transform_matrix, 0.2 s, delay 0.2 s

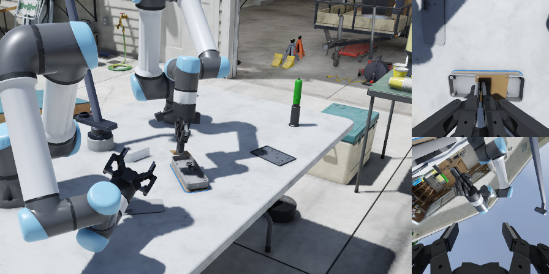R 432 -256 172, -25 91 34, -79 -39 46, 77. L 395 -11 114, 3 -20 -98, -77 62 -15, 3. Camera 1243 -1134 758, -51 76 -40, 83 56 2
right matrix: -0.554 -0.794 -0.251 0.432 0.155 -0.394 0.906 -0.256 -0.818 0.463 0.341 0.172; gripper: 0.077
left matrix: -0.641 -0.767 0.034 0.395 -0.757 0.623 -0.198 -0.011 0.131 -0.152 -0.980 0.114; gripper: 0.003

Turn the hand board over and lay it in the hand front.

right matrix: -0.553 -0.794 -0.251 0.432 0.155 -0.394 0.906 -0.256 -0.819 0.462 0.341 0.172
left matrix: -0.617 -0.787 -0.005 0.393 -0.787 0.617 -0.013 0.015 0.013 -0.004 -1.000 0.082; gripper: 0.000
